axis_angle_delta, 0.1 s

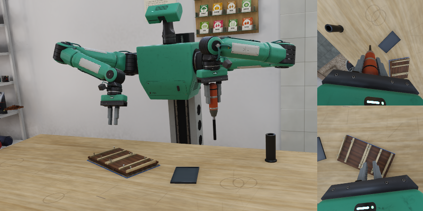R 573 -71 179, 34 5 -94, 13 -99 0, 16. L 540 381 277, -1 0 -100, 70 -71 0, 34. Base. Camera 1799 759 528, -88 -43 -19, -42 90 -8

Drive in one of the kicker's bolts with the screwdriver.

right position: 1.7 4.0 -1.9; rotation: 0.02 -0.51 -0.86 8.2
left position: 2.5 -4.4 -0.5; rotation: -0.53 -0.85 -0.05 0.4; gripper: 0.0
base: 0.0 0.0 0.0
